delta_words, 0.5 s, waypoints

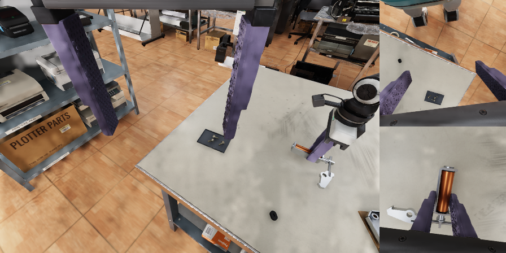R 396 479 359, -2 100 8, 53 -5 84, 27. L -25 147 154, 0 100 0, -100 0 4, 128. Base. Camera 1314, 0 70 71, 100 0 0

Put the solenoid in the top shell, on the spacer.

R right 20 up 10 near 40 tipnear 1 cw 21 tipleft 1 close 27 L left 1 near 1 tipaway 0 B500500500
